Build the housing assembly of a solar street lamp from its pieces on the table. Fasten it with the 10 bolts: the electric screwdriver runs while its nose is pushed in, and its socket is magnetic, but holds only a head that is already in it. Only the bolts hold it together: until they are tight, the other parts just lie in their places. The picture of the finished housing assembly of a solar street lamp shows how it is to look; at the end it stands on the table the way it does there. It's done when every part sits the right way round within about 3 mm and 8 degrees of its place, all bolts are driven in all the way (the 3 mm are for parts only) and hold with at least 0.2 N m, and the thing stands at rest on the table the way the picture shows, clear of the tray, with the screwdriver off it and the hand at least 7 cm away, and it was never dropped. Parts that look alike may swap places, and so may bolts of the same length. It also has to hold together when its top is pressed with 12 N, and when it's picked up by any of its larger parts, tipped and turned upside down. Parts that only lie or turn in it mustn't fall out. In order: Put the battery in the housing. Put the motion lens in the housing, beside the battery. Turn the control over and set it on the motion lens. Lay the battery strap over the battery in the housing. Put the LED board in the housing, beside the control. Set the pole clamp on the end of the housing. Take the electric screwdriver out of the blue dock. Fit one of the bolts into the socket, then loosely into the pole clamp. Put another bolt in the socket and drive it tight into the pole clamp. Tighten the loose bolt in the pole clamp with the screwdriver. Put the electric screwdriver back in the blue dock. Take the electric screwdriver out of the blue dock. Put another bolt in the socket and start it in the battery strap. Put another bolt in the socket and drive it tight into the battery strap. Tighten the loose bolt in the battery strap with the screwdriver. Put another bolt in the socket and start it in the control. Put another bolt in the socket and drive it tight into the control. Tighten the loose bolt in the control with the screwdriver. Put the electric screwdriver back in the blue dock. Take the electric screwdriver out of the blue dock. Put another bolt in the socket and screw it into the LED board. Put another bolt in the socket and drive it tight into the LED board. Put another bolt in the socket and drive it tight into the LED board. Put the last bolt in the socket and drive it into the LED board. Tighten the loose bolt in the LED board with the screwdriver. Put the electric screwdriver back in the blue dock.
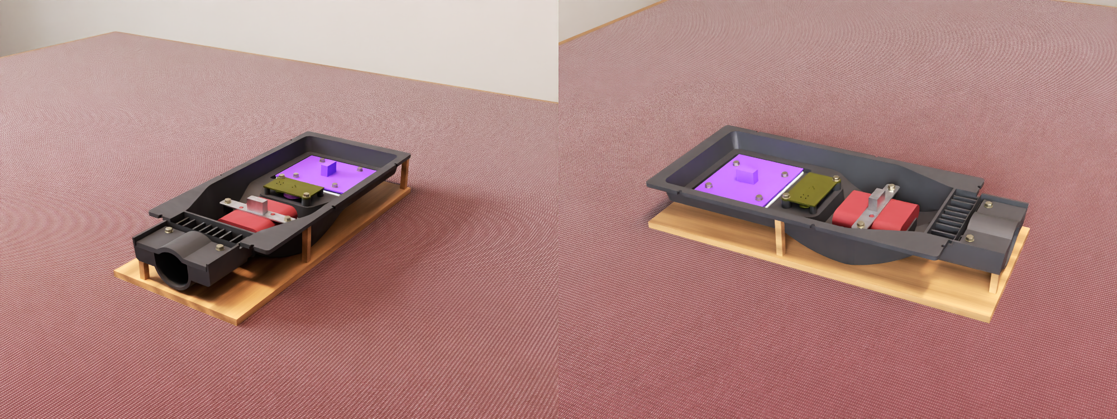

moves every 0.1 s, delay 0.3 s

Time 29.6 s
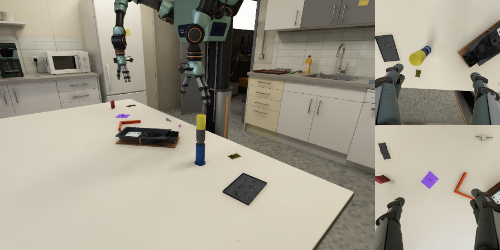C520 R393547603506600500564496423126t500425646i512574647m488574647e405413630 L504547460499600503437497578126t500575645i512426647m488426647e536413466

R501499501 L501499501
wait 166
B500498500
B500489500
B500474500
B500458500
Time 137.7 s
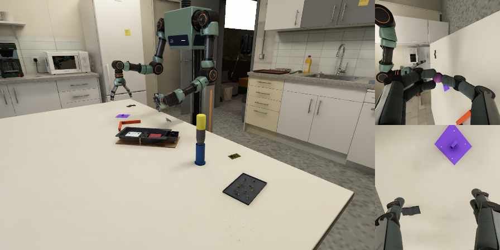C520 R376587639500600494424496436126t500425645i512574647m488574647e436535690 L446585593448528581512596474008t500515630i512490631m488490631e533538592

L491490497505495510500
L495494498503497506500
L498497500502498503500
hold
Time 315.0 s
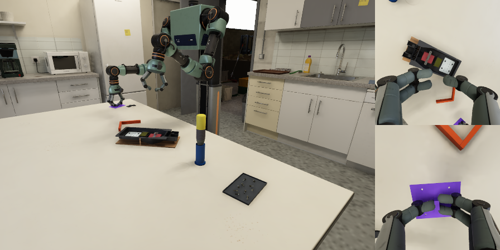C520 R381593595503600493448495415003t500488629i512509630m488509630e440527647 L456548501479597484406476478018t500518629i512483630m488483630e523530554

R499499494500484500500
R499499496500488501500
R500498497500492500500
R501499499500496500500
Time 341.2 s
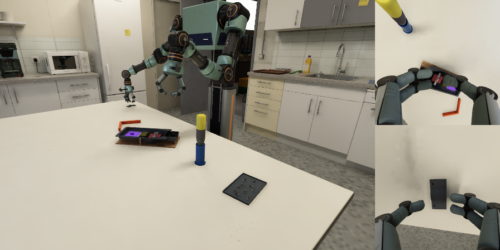C520 R380608677502600492429507570044t500469630i512529631m488530631e447512688 L477548474479597484406476477018t500518629i512483630m488483630e544530527

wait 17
R501501500
R501507501
R502511501499500501500
R502512500
R502509500
R502508500
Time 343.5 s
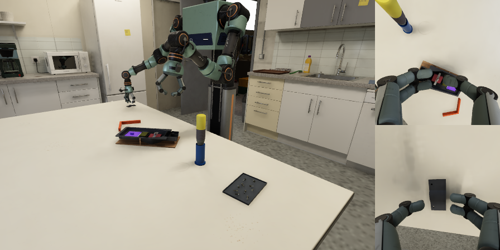C520 R380610677502600492429507570044t500469630i512529631m488530631e446512687 L477548474479597484406476477018t500518629i512483630m488483630e544530527

R502506499
R502503500
hold
hold
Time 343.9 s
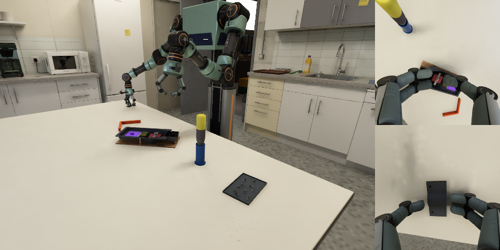C520 R380614677502600491429507570044t500469630i512529630m488530631e446514684 L477548474479597484406476477018t500518629i512483630m488483630e544530527

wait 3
R501499500
Rt500503500i500499500m500499500
Rt500507500i500495500m500495500
hold
R502499499i500495500m500495500
Rt500502500i500495500m500495500
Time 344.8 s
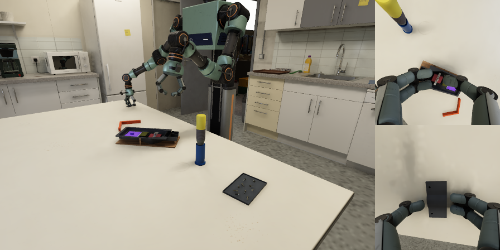C520 R380615677501600491428507570043t500469630i512529631m488529630e445514682 L477548474479597484406476477018t500518629i512483630m488483630e544530527

Rt500497500i500500501m500495500
R501499500t500498499i500499500m500499500
R501500500t500501498i500498499m500500499
Rt500502499m500500499
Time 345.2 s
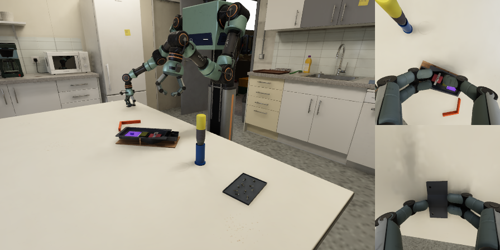C520 R380615677501600491428507570032t500475630i512524631m488524631e445514683 L477548474479597484406476477018t500518629i512483630m488483630e544530527

Rt500503499i500497499m500498499
hold
hold
Rt500503500m500498500
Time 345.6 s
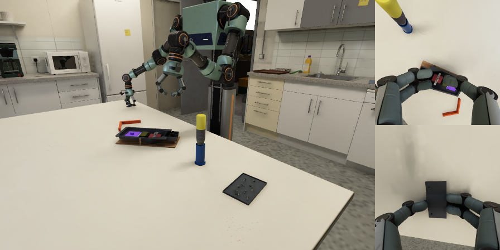C520 R380615677501600491428507570031t500474629i512523630m488523630e445514682 L477548474479597484406476477018t500518629i512483630m488483630e544530527

hold
hold
hold
hold
hold
hold
hold
hold
Rt500503499i500497499m500497499
R501499500500501500500
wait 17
R502496500i500498500
R502490500
R501482501t500504499i500497499
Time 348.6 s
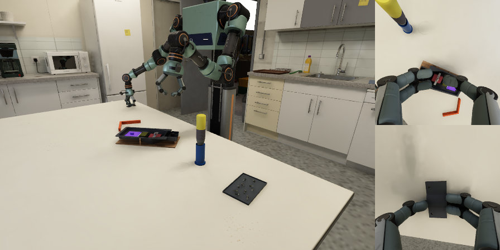C520 R380615677502600491429508570031t500475629i512522630m488522630e445514682 L477548474479597484406476477018t500518629i512483630m488483630e544530527

R500473502i500496499m500496499
R501467500t500505498
R502463499500499500500t500506498i500495499m500495499
R502465495500495500500
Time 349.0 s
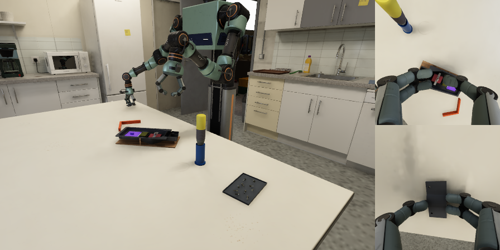C520 R380612677501600491429507570030t500475629i512522631m488522630e447513686 L477548474479597484406476477018t500518629i512483630m488483630e544530527

R502470490499489501500
R502480485499484501500t500507497
R503490483499481502500
R503496482499480502500
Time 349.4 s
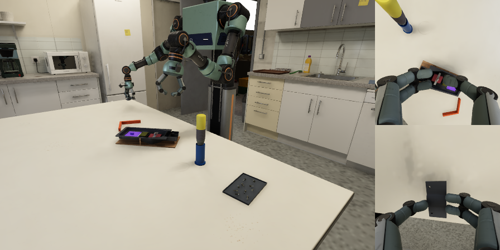C520 R380598676501600491427507568030t500475630i512521631m488521631e448506696 L477548474479597484406476477018t500518629i512483630m488483630e544530527

R503499483499480502500
R503499482499480503500
R503499483499481503500
R503499483499480502500
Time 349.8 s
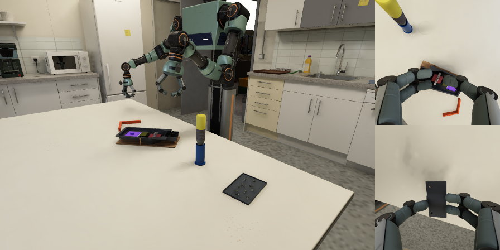C520 R381593670501600491412505548029t500475630i512522631m488521631e449504698 L477548474479597484406476477018t500518629i512483630m488483630e544530527

R502498483499480502500
R502498481499480502500
R502498482500480503500
R503499483500481503500
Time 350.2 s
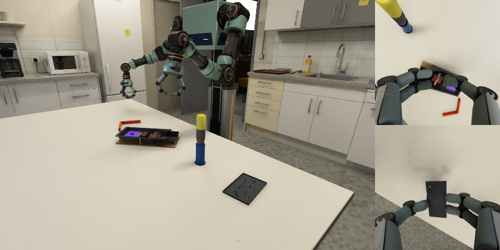C520 R382593663500599490402503521029t500475630i512522631m488521631e449507696 L477548474479597484406476477018t500518629i512483630m488483630e544530527

R503499482500480502500
R503499482500480502500
R503498482500480502500
R502498482500480502500
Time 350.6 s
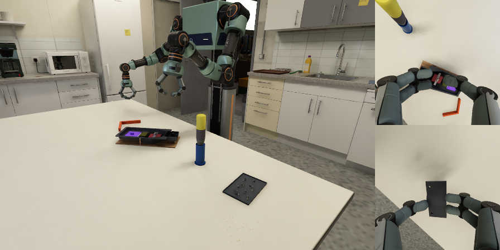C520 R383593656500599489400500496029t500475630i512522631m488521631e450511692 L477548474479597484406476477018t500518629i512483630m488483630e544530527

R502499483500480502500
R503499483500480502500
R503498483500481502500
R503498482500480502500
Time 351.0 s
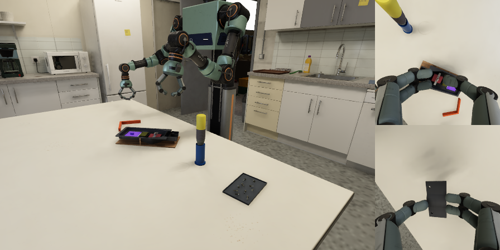C520 R384593648500599489407497464029t500475630i512522631m488521631e451515688 L477548474479597484406476477018t500518629i512483630m488483630e544530527

R503498482500480502500
R503498482500480502500
R503499482501480502500
R503499483501480502500t500507496
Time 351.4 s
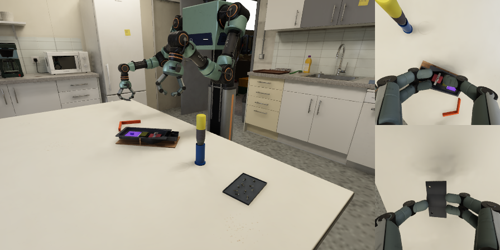C520 R384593642501599489420494440029t500475630i512522631m488521631e451518683 L477548474479597484406476477018t500518629i512483630m488483630e544530527

R503499482500480502500
R503499483500481502500
R503499483501480502500
R503498483501480502500
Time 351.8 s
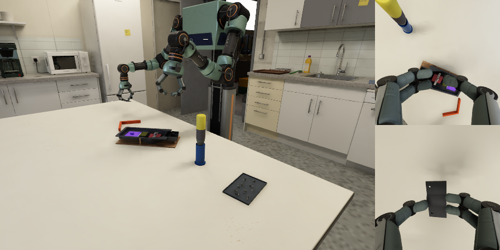C520 R385593635501600490438493422029t500475630i512522631m488521631e452522677 L477548474479597484406476477018t500518629i512483630m488483630e544530527

R503499483501480502500
R504499483501480502500
R504499483501480502500
R503499483501480501500
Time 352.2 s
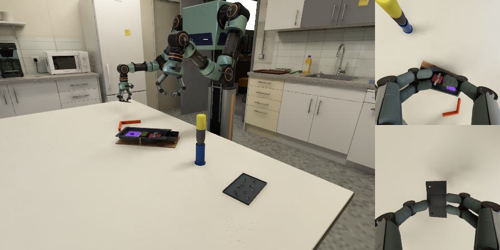C520 R386593628501600492467493406029t500475630i512522631m488522631e453524672 L477548474479597484406476477018t500518629i512483630m488483630e544530527

R503499483501481501500
R502499482501480502500
R502499482502480502500
R502499483502480501500
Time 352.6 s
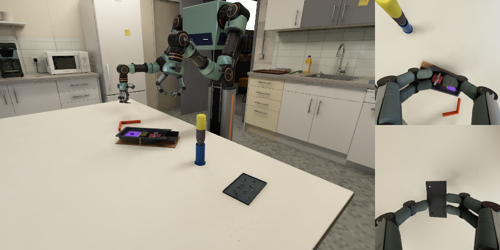C520 R387593622501600493494493400029t500475630i512522631m488522631e454527666 L477548474479597484406476477018t500518629i512483630m488483630e544530527

R503498483501480501500
R503499483501480502500
R502499483502480502500
R502499483502480501500
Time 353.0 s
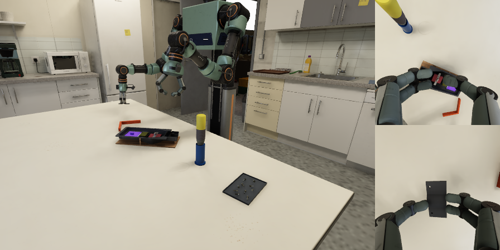C520 R387593615501600496523496403029t500475630i512522631m488522631e455529658 L477548474479597484406476477018t500518629i512483630m488483630e544530527

R503499483502480501500
R503499483502480502500
R502498482502480502500
R502498482502480501500
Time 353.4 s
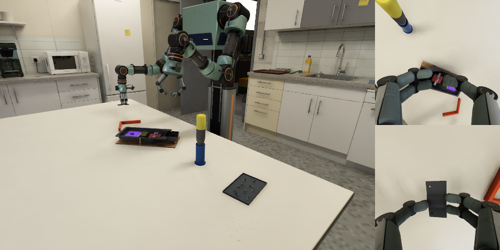C520 R387593608500600498550499413029t500475630i512522631m488522631e456530652 L477548474479597484406476477018t500518629i512483630m488483630e544530527

R501498483502481501500
R502499483502480501500
R502499483502480501500
R502498483502480501500
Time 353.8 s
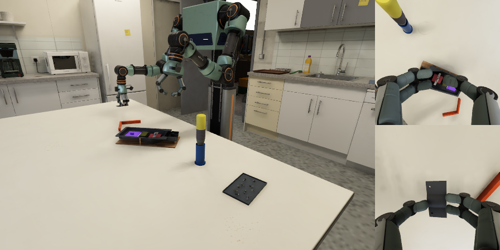C520 R387593602498600501570502428029t500475630i512522631m488522631e457530645 L477548474479597484406476477018t500518629i512483630m488483630e544530527

R503498483502481501500
R503498483502481501500
R503499483502481501500
R502500487502483501500
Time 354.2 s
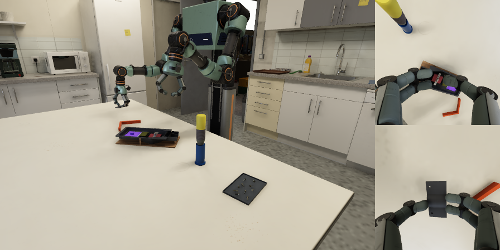C520 R387593594496600503589505454029t500475630i512522631m488522631e457530638 L477548474479597484406476477018t500518629i512483630m488483630e545530527

R502499490502487501500
R502499494501492500500
hold
hold
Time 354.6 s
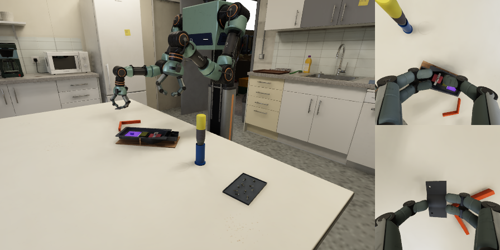C520 R387593588495600505597506476029t500475630i512522631m488522631e458529632 L478548473479597484406476477018t500518629i512483630m488483630e545530527

hold
hold
hold
B500501500
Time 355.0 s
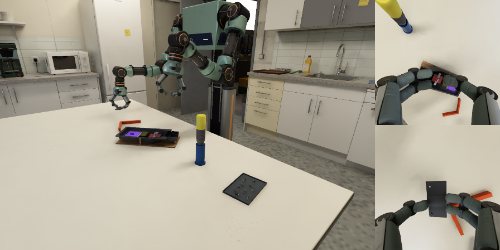C520 R387593585494600506599507486029t500475630i512522631m488522631e458529630 L478548473479597484406476477018t500518629i512483630m488483630e545530527

B499505500
B498513500
B497522500
B495531500
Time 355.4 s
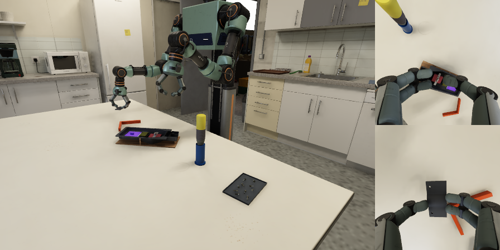C520 R387593585494600505599507486029t500475629i512522631m488522631e458529630 L478548473479597484406476477018t500518629i512483630m488483630e545530527

B494538500
B493546499
B492553499
Rt500506497 B491558500
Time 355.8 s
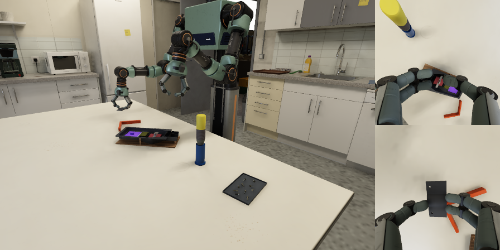C520 R392593580494600505599506486029t500475629i512522631m488522631e464529625 L483548469480597484406476477018t500518629i512483630m488483630e551530521

B490563500
B490568500
B489571499
B489573500
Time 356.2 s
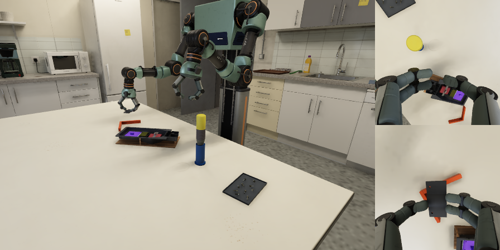C520 R408593566494600505599507486029t500475629i512522631m488522631e479529611 L499548454479597484406476477018t500518629i512483630m488483630e566530507

B488575500
B489574500
B489572499
R500499501 B489570499
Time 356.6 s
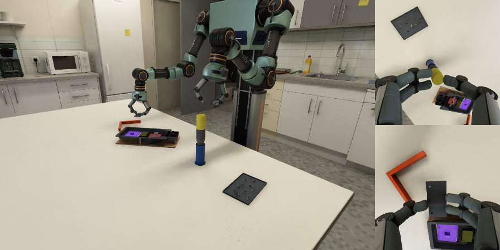C520 R430593547494600505599507486029t500475629i512522631m488522631e501529592 L520548435479597484406476478018t500518629i512483630m488483630e587530488

B489570499
B490564500
B491561500
B492555500
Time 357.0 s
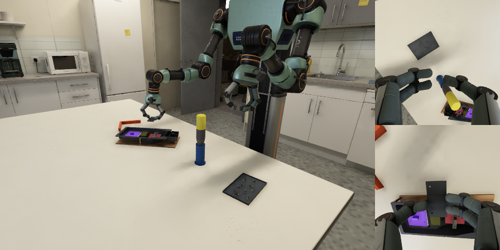C520 R450593528494600506599507486029t500475629i512522631m488522631e523529571 L540548416479597485406476478018t500518629i512483630m488483630e610530467

B493548500
B494541500
B495533500
B496525500
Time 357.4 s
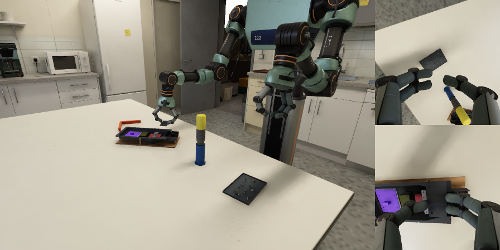C520 R471593509494600506599507485029t500475629i512522631m488522631e542529554 L561548396479597485406476478018t500518629i512483630m488483630e628530450

B497517500
hold
hold
hold
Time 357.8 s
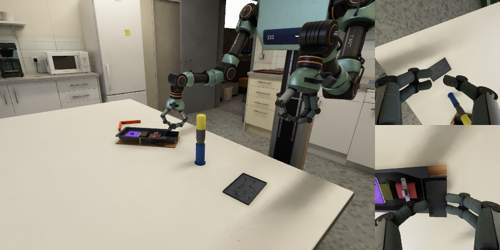C520 R482593499494600506599507486029t500475629i512522631m488522631e552528544 L572548386479597485406476478018t500518629i512483630m488483630e639530440

hold
hold
hold
hold
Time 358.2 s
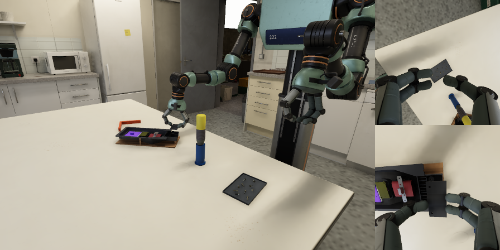C520 R483593498494600505599507485029t500475629i512522631m488522631e554528543 L573548386479597485405476478018t500518629i512483630m488483630e640530439

hold
hold
hold
hold
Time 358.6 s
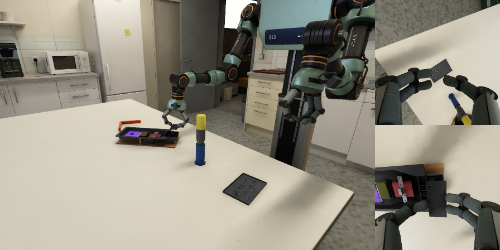C520 R483593498494600505599507485029t500475629i512522631m488522631e554529543 L573548386479597485406476478018t500518629i512483630m488483630e640530439

hold
hold
hold
hold
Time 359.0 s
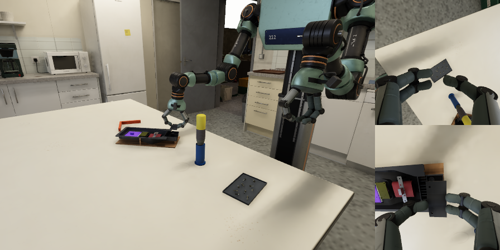C520 R483593498494600505599507485029t500475629i512522631m488522631e554529543 L573548386479597484405476478018t500518629i512483630m488483630e640530439

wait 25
R500501502
R497506504501499500500
R495512505
R496515503
R499515501500499500500
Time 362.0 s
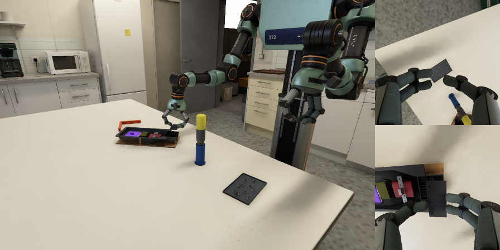C520 R483593498494600505599507485029t500475629i512522631m488522631e554529543 L573548386479597484405476478018t500518629i512483630m488483630e640530439

R501511501
R502507501
R501503501
hold
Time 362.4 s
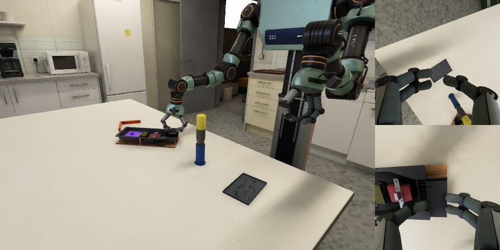C520 R481600499494600507599506487029t500475629i512522631m488522631e552527542 L573548386479597484405476478018t500518629i512483630m488483630e640530439

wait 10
R501500500
R501503500
R501505500499500500500
R501505500
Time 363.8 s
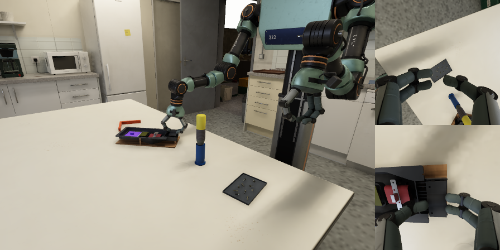C520 R481601499494600506599507487029t500475629i512522631m488522631e552527542 L573548386479597484405476478018t500518629i512483630m488483630e640530439

R501505500499500499500
R501505500
R500504501
hold
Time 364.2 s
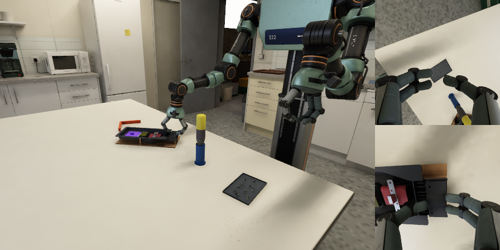C520 R481603499494600506599506487029t500475629i512522631m488522631e552527542 L573548386479597484405476478018t500518629i512483630m488483630e640530439

Rt500506498i500494498m500495498
R501499501
hold
hold
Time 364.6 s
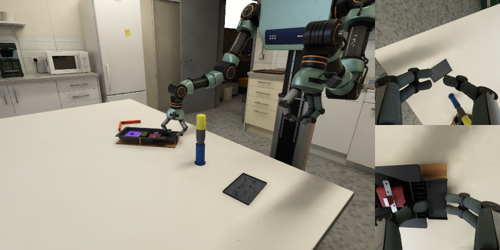C520 R481605499495600505599505487028t500476629i512521631m488521631e551527541 L573548386479597484405476478018t500518629i512483630m488483630e640530439

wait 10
Rt500505498i500496498m500496498
Rt500502499i500498499m500498499
Rt500499500i500501500m500501500
Rt500498500i500502500m500502500
Rt500495500i500505500m500505500
Rt500495501i500506500m500505500
Rt500496501m500504500
Rt500497501
Rt500500499
Rt500501500
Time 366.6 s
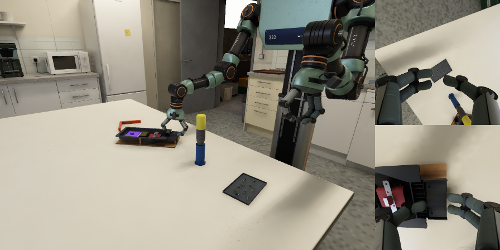C520 R481605499495600505599505487037t500472629i512526631m488526631e551527541 L573548386479597484405476478018t500518629i512483630m488483630e640530439

hold
R501494500i500499500
R501489500
R501480500
R501474500
R501474501
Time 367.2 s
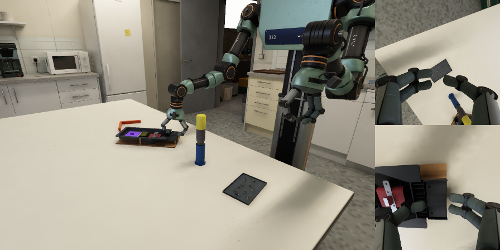C520 R481604499495600505599505487039t500471630i512528631m488527631e551527541 L573548386479597484405476478018t500518629i512483630m488483630e640530439

R501480501
R501489501500500500500
hold
hold
